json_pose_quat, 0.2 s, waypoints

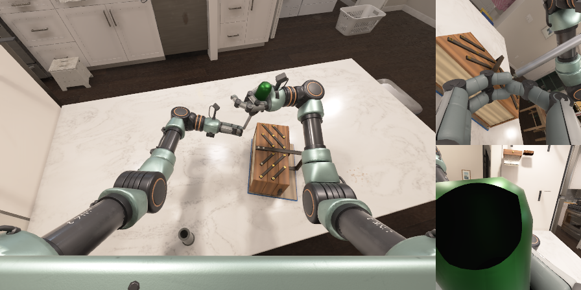R 533 -45 410, -19 98 10, 98 17 13, 0, tips 0 6 137, 12 -31 60, -12 -31 61. L 560 -93 225, -12 -98 -16, -68 -4 73, 0, tips 0 5 129, 12 -4 130, -12 -4 130. Base. Head 0 56. Camera 127 -1 785, 56 0 -83, 0 -100 0
{"right": {"position": [0.533, -0.045, 0.410], "rotation": [0.539, -0.392, -0.544, -0.510], "gripper": 0.000, "thumb": [0.000, 0.006, 0.137], "index": [0.012, -0.031, 0.060], "middle": [-0.012, -0.031, 0.061]}, "left": {"position": [0.560, -0.093, 0.225], "rotation": [0.617, 0.693, -0.318, 0.194], "gripper": 0.000, "thumb": [0.000, 0.005, 0.129], "index": [0.012, -0.004, 0.130], "middle": [-0.012, -0.004, 0.130]}, "base": [0.000, 0.000, 0.000], "head": [0.001, 0.977]}

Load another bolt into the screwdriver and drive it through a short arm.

{"right": {"position": [0.532, -0.045, 0.411], "rotation": [0.537, -0.393, -0.547, -0.508], "thumb": [0.000, 0.018, 0.130], "index": [0.011, 0.011, 0.021], "middle": [-0.011, 0.011, 0.020]}, "left": {"position": [0.559, -0.094, 0.227], "thumb": [0.000, 0.003, 0.128], "index": [0.012, -0.003, 0.129], "middle": [-0.012, -0.002, 0.129]}, "head": [0.001, 0.979]}
